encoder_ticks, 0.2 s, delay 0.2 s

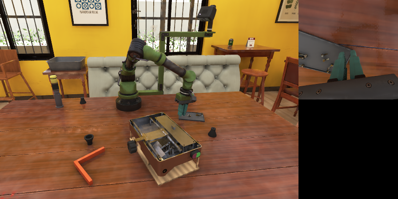R joints -5 50 68 114 -75 74 -119, 207 298 39, -2 -9 -100, 32 -95 8, 13. Camera 1075 -6 535, -90 12 -42, 13 99 1
1991,2622,2822,3346,1192,2893,695,13

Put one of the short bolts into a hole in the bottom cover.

1953,2601,2782,3326,1239,2894,1080,13
